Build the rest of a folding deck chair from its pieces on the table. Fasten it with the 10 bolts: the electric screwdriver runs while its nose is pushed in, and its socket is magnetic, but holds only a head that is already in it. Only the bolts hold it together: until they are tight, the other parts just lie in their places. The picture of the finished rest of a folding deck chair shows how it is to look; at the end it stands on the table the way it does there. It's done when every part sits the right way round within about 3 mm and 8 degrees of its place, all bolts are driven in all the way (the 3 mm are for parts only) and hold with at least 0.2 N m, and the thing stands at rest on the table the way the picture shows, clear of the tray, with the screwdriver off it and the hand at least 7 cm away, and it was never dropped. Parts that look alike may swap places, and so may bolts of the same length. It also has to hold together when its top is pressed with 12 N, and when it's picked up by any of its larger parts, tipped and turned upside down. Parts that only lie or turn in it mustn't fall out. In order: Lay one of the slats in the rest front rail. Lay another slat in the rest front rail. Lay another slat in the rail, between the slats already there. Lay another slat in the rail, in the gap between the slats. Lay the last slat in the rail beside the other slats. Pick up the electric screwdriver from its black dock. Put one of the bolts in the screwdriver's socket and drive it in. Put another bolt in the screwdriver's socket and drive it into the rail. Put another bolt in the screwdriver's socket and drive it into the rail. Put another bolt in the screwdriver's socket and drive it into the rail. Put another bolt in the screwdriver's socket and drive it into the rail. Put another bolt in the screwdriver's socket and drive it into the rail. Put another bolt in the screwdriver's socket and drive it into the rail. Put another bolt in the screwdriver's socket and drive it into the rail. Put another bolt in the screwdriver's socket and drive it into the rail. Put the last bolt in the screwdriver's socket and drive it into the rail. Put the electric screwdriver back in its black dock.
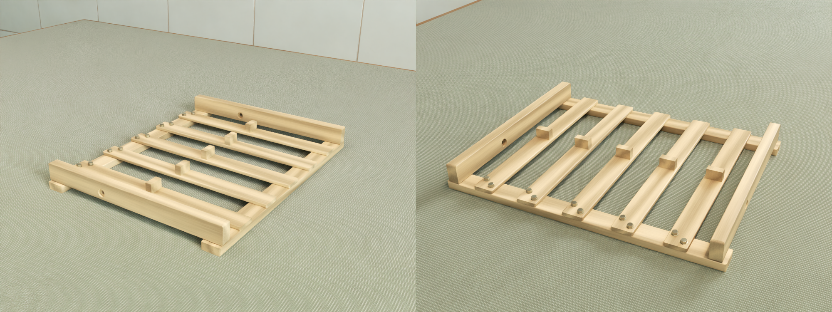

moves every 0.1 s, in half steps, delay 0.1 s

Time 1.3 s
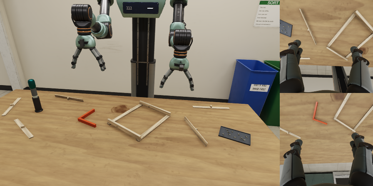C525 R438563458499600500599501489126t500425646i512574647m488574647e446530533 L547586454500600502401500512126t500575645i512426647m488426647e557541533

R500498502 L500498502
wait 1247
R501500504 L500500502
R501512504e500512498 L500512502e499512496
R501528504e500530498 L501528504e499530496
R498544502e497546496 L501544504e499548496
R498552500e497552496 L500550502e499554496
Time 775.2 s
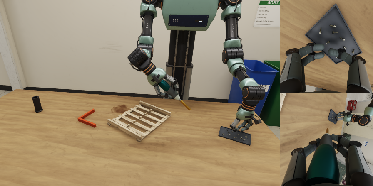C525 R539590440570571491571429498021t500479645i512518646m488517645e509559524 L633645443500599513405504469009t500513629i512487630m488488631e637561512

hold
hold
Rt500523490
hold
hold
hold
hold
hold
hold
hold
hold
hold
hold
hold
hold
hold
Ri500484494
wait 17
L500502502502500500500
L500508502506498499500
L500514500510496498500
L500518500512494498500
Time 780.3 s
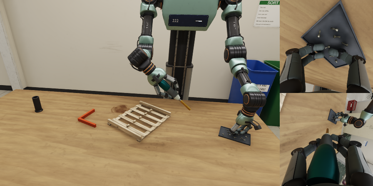C525 R539590440570571491571429498021t500479645i512519646m488517645e509559524 L633650443501598521407508465009t500513629i512487630m488488631e635557503

hold
Lt500495501i500504501m500505500
L501502504
Li500504501m500505500
Lt500496500i500504501m500505500
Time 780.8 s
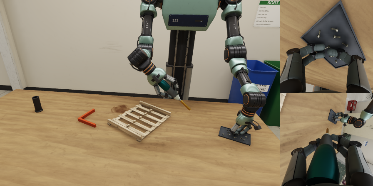C525 R539590440570571491571429498021t500479645i512519646m488517645e509559524 L633650443501598521407508465002t500510629i512490630m488491631e635556503

Li500504501
Li500504501
Lt500500499i500500501m500502499
Lt500498498i500501500m500503498
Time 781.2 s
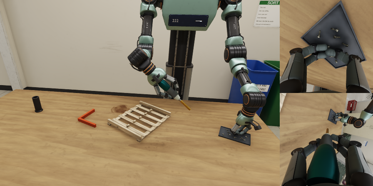C525 R539590440570571491571429498021t500479645i512519646m488517645e509559524 L633650443501598521407508465000t500506629i512494630m488495631e635556503

Lt500497497i500502499
Lt500498499i500501500
hold
hold
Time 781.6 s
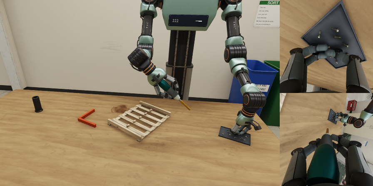C525 R539590440570571491571429498021t500479645i512519646m488517645e509559524 L633650443501598521407508465000t500506628i512495628m488497630e635556503

hold
Rm500486495
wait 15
L499496504
L499492504
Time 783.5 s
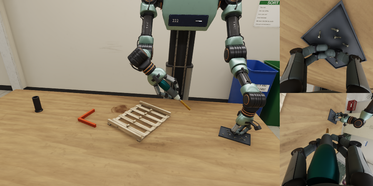C525 R539590440570571491571429498021t500479645i512519646m488517646e509559524 L633650443501598521407508465000t500506628i512495629m488497630e635556503

L501486504
L500480502
L500476502
L496476503500502502500
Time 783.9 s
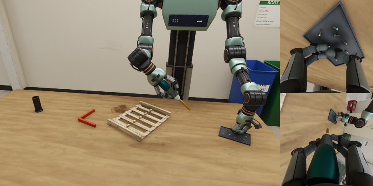C525 R539590440570571491571429498021t500479645i512519646m488517646e509559524 L633648443501598521407508465000t500506628i512495629m488497630e635557504

L488474502501508506500
L473470498498516514500
Rt500524489 L448470494496526525500
L430476495494538535500
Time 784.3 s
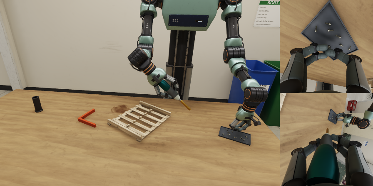C525 R539590440570571491571429498021t500479645i512519646m488517646e509559524 L629643442496598520404501473000t500506628i512495629m488497630e636559507

L418482495492544540500
Ri500484495 L414484494489546542500
L410484494485546543500
L410484494481544544500
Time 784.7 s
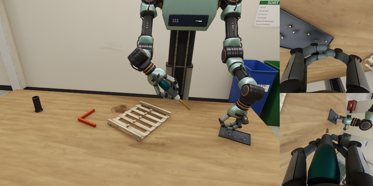C525 R539590440570571491571429498021t500480645i512519646m488517646e509559524 L612639440475595519404473504000t500506628i512495629m488497630e633559507

Ri500484494 L412482494477544544500
L416482493474542543500
L412484494471542543500
L414486494468540542500
